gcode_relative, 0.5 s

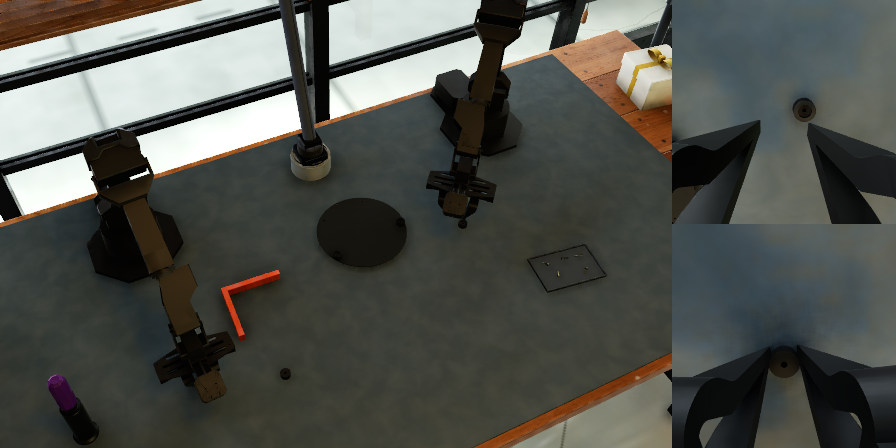R 466 -444 12, -1 0 -100, -6 100 0, 20. L 326 225 46, 0 0 -100, 68 74 0, 36. Camera 1222 -504 1310, -59 28 -76, 43 90 0

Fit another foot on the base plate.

T1 G91 G1 X0.0 Y0.0 Z0.0 A0.0 B0.0 C0.0 S15.1
T2 G91 G1 X6.2 Y19.7 Z-19.8 A0.0 B0.3 C3.1 S35.7
